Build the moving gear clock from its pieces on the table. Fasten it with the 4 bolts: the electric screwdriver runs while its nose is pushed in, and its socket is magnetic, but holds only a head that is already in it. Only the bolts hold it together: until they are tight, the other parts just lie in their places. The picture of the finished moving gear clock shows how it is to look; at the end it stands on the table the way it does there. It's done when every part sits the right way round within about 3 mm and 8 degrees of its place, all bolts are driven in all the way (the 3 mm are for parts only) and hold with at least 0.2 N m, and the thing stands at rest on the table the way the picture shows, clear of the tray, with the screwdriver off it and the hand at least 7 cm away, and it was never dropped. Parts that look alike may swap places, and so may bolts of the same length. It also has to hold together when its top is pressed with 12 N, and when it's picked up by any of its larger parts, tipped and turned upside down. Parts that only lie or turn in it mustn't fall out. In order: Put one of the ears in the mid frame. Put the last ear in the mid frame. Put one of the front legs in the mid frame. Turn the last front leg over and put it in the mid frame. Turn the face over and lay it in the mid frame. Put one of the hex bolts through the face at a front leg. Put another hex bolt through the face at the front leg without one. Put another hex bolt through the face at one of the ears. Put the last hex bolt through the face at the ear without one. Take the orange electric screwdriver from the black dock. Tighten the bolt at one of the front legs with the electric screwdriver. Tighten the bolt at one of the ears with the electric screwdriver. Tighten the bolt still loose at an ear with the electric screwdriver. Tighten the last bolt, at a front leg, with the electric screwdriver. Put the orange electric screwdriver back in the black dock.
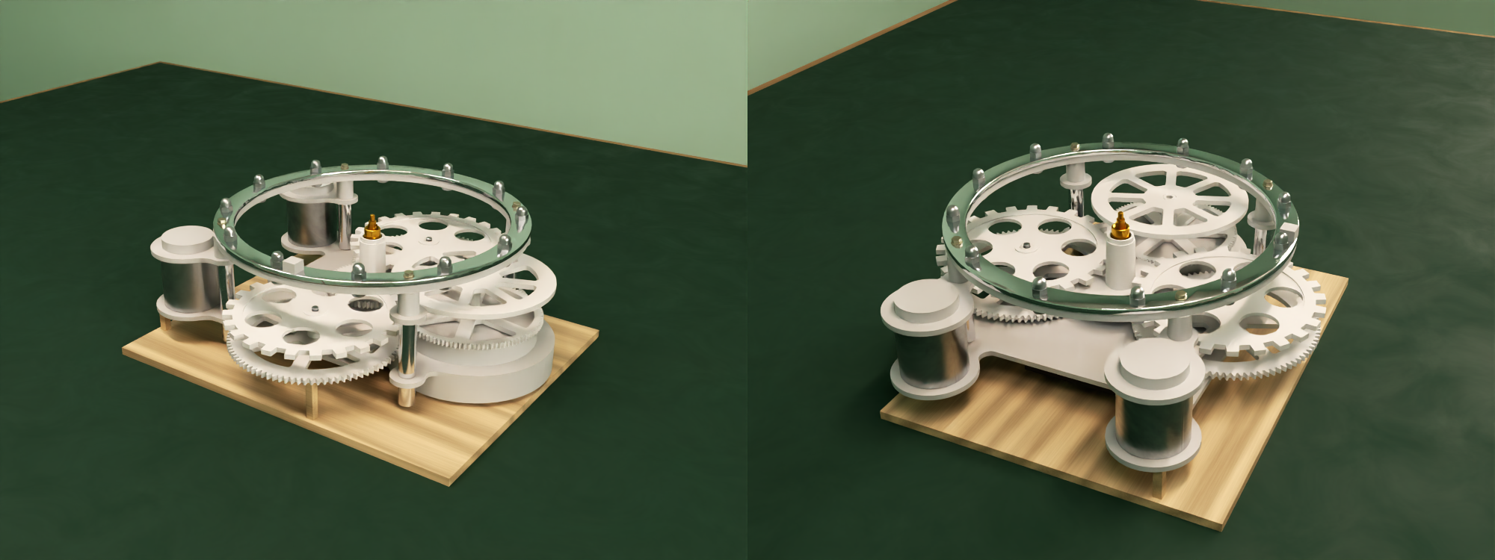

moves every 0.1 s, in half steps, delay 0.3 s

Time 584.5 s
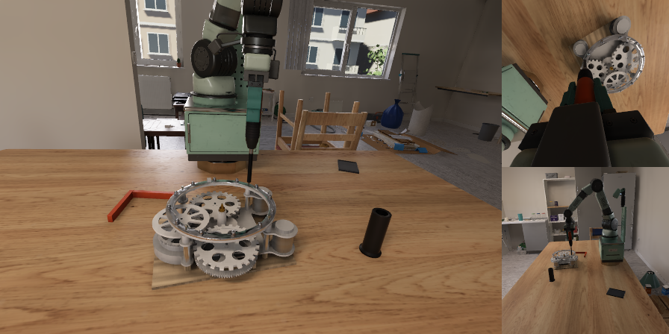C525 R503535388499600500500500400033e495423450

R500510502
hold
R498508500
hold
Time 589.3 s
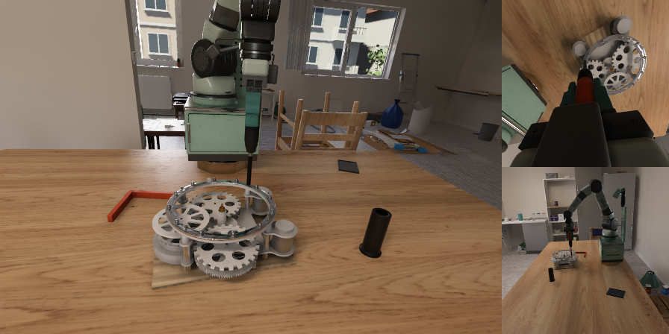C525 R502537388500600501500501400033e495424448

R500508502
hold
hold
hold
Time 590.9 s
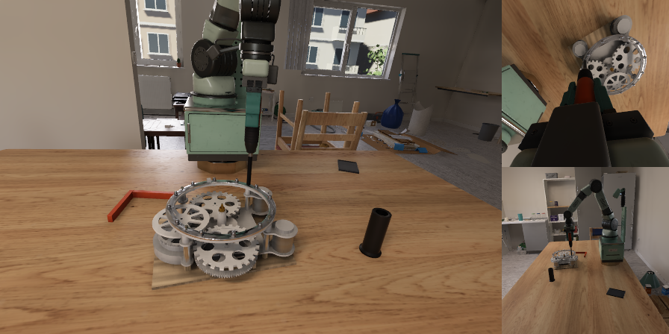C525 R502537388500600501500501400033e496424448

hold
hold
hold
hold
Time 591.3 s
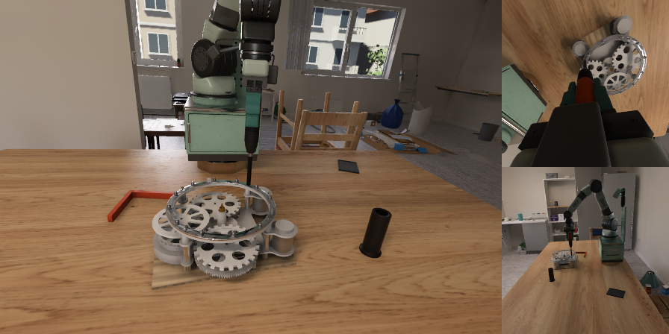C525 R502537388500600501500501400033e496424448

hold
hold
hold
hold
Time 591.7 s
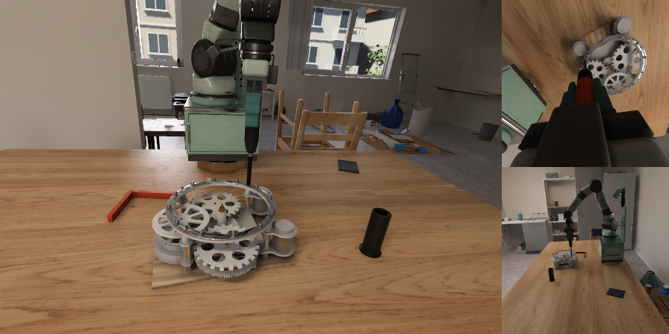C525 R502537388500600501500501400033e496424448

hold
hold
hold
hold
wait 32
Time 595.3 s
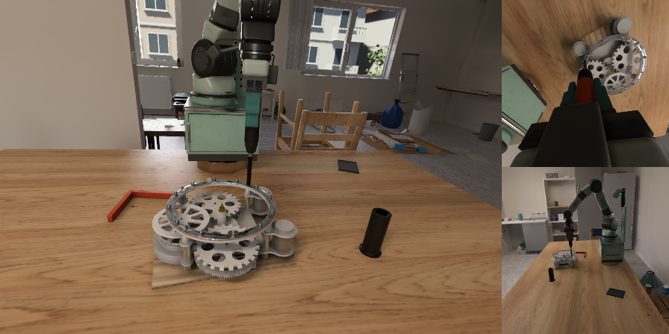C525 R502537388500600501500501400033e496424448

hold
hold
hold
hold
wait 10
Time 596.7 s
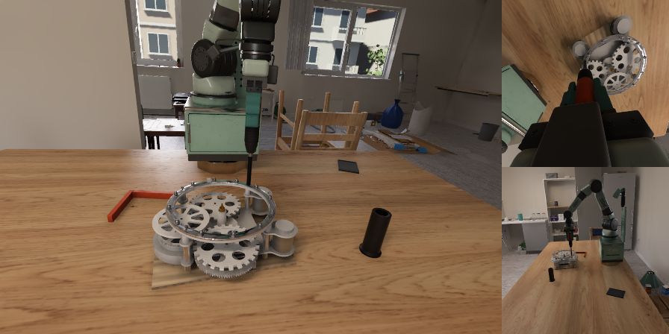C525 R502537388500600500500500400033e496424448

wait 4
R498506500
R498492500
R498476500
R494466499
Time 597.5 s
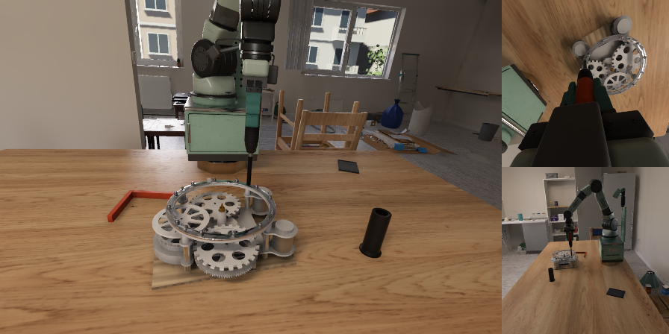C525 R502537388500600500500500400033e496424448

R488458498e485488522
R469460492
R450466488
R429474481
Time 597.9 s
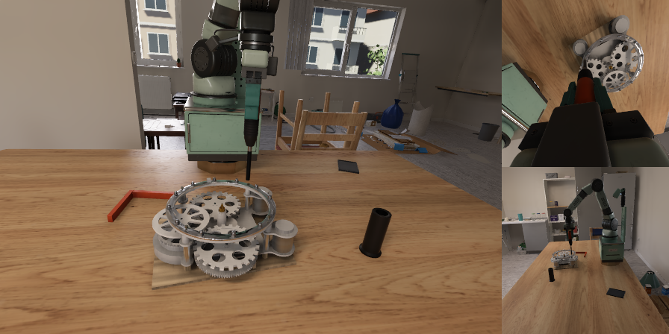C525 R501532388500600500500500400033e493422450

R416482475
R407492472
R409500472
R416508475
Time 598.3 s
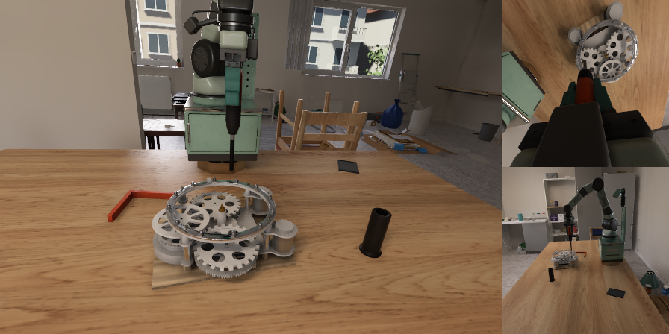C525 R489526385500600500500500400033e488420452

R426514478
R445520481e501514464
R466526486
R485524492
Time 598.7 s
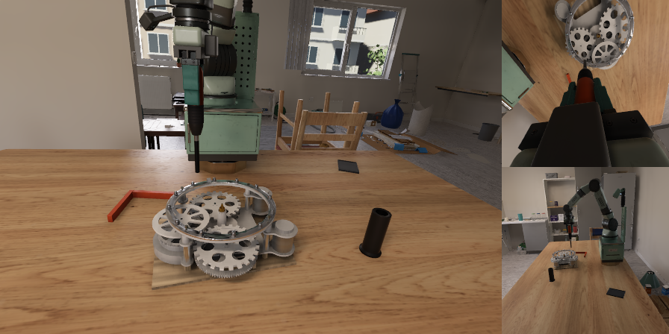C525 R470526379500600500500500400033e484421446

R496520499
R500510500
R502502500
hold
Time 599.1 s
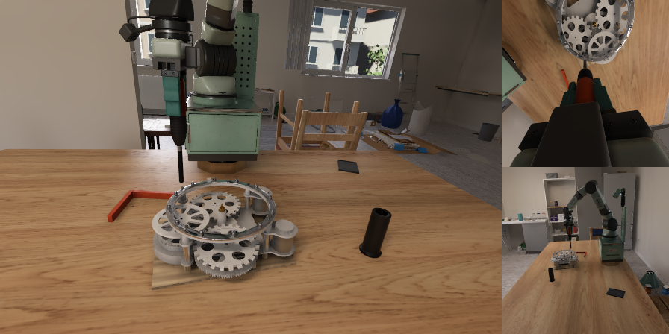C525 R464532376500600500500500400033e484424439

hold
hold
hold
hold
hold
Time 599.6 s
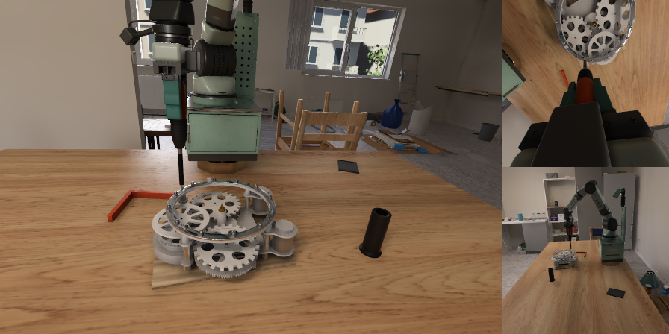C525 R464533376500600500500500400033e485425438

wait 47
R500500500
R500502500
R502506502
R502508502
R500506500
hold
hold
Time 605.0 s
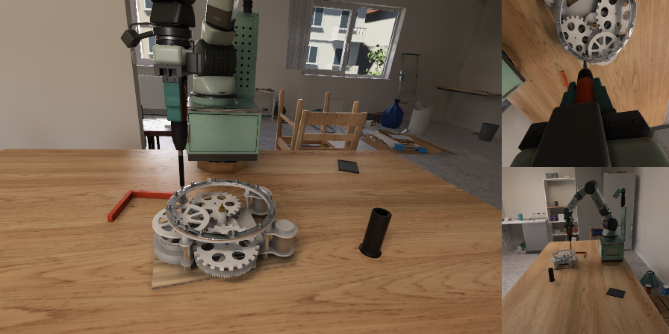C525 R464534377500600500500500400033e485425438

hold
hold
hold
hold
hold
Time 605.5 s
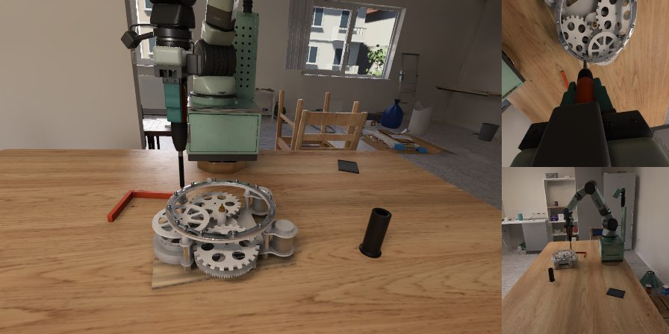C525 R464534376500600501500501400033e485425437

hold
hold
hold
hold
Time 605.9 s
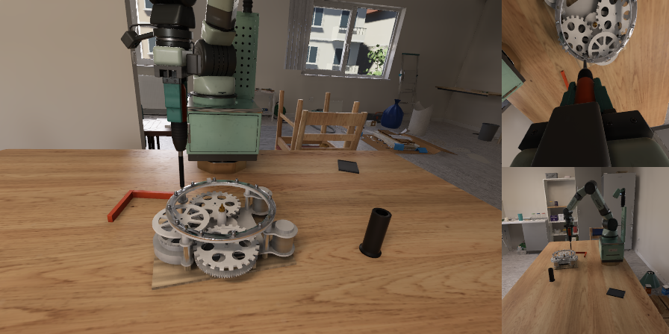C525 R464534376500600501500501400033e485425437

hold
hold
hold
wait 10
R500506500
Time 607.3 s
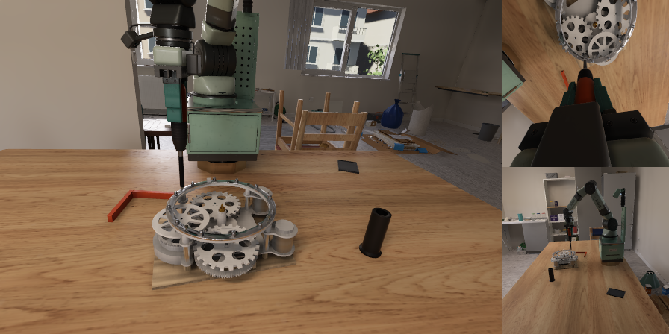C525 R464534376500600500500500400033e485425437

R500508502
R500508502
R500508502
R501510504
R500508502
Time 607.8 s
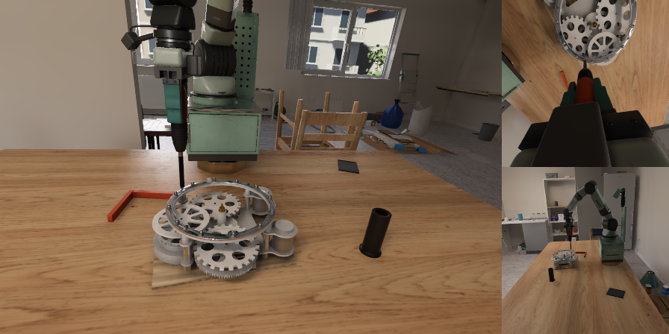C525 R464535376500600500500500400033e485425437

hold
hold
R502506502
hold
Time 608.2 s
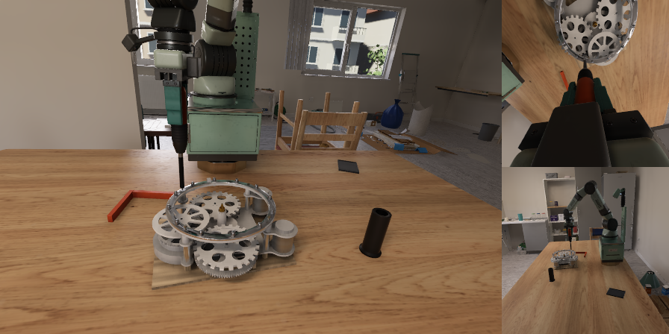C525 R464536377500600500500500400033e485426437

R500508500
hold
hold
hold
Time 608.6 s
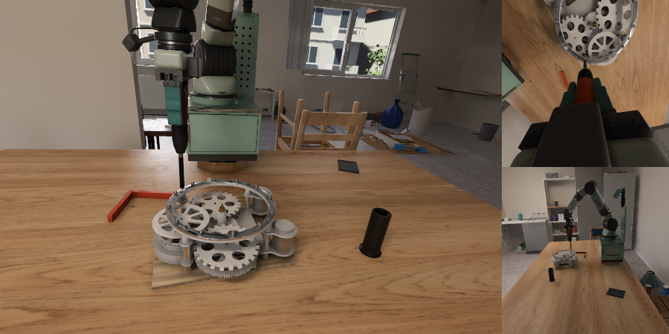C525 R464536377499600500500500400033e485426437

hold
hold
hold
hold
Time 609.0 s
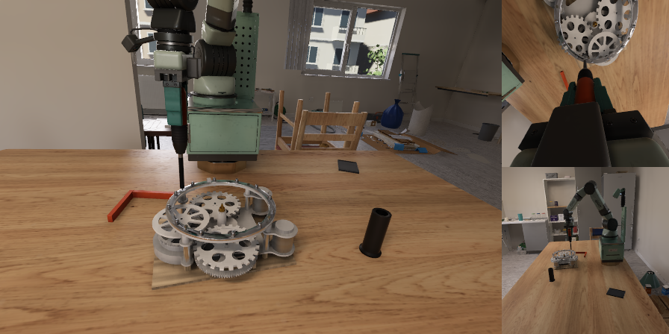C525 R464536376500600500500500400033e485426437

R500508500
hold
hold
R500506502
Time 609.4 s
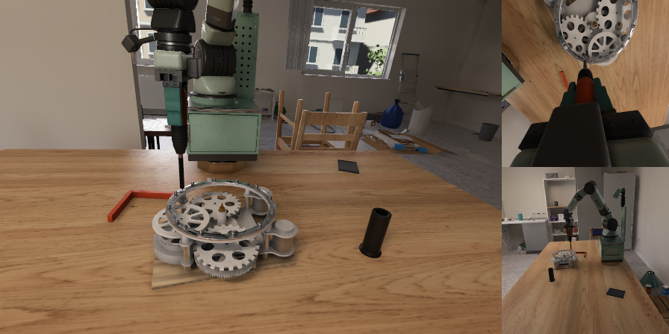C525 R464536376500600500501500400033e485426437

hold
R500508502
hold
hold
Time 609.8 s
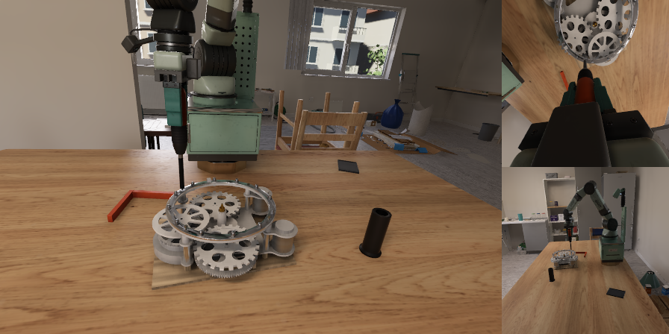C525 R464536376500600500500500400033e485426436

hold
hold
hold
hold
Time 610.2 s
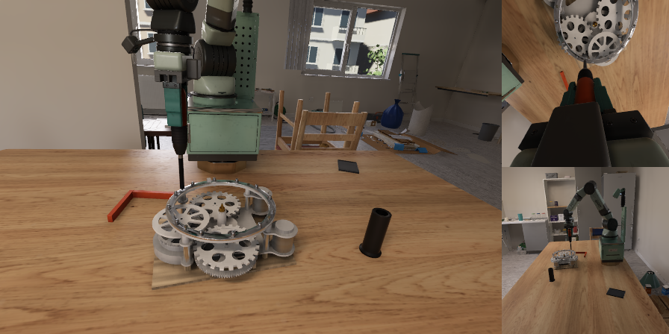C525 R464536377500600500500500400033e485426436

hold
hold
hold
hold
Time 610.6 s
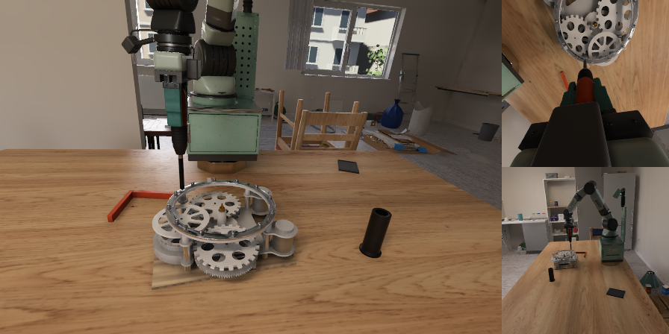C525 R464536377500600500500500400033e485426436

hold
R500508500
hold
hold
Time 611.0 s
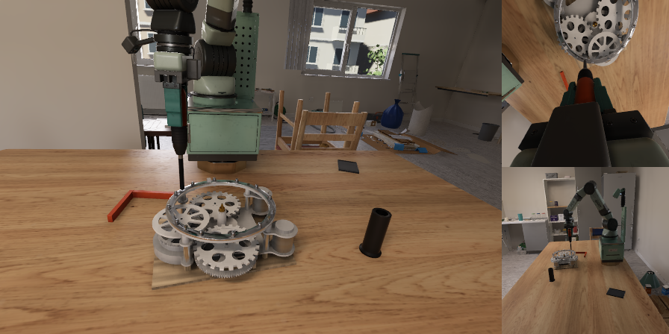C525 R464536377500600500500500400033e485426436

R500508502
hold
hold
hold
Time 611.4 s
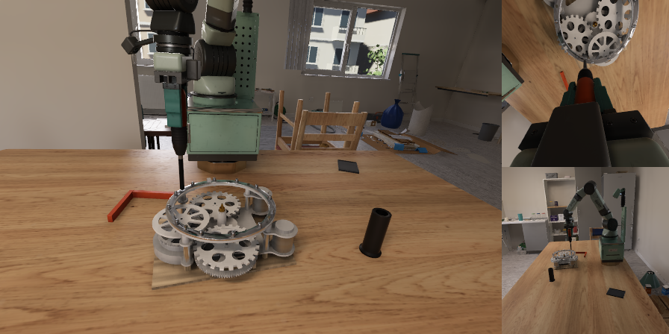C525 R464537376500600500500500400033e485426436

R500508500
hold
hold
R502508502
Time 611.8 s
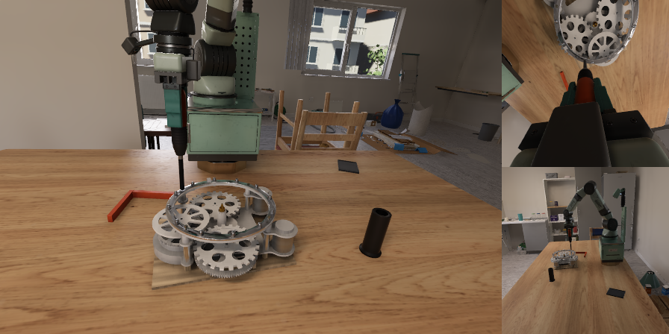C525 R464537377500600500500500400033e485426436

hold
hold
R500508502
hold
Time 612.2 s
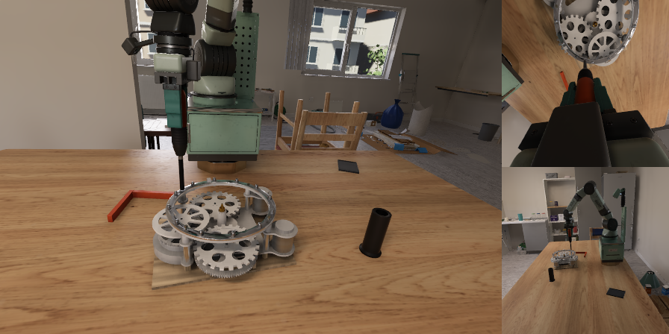C525 R464537376500600500500500400033e485426436

hold
hold
hold
hold
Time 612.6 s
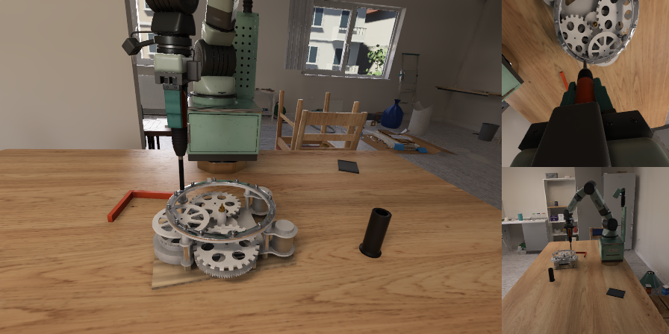C525 R464537377500600500500500400033e485426436

hold
hold
hold
hold
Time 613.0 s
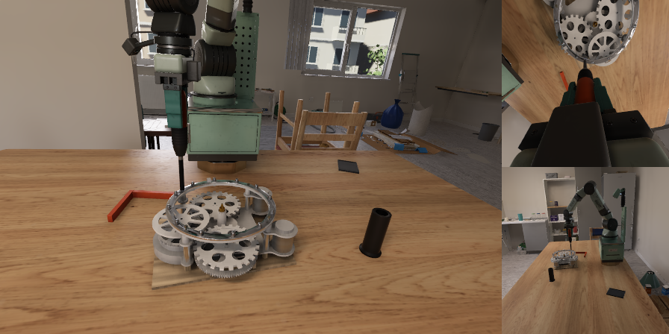C525 R464537377500600500500500400033e485426436

hold
hold
hold
hold
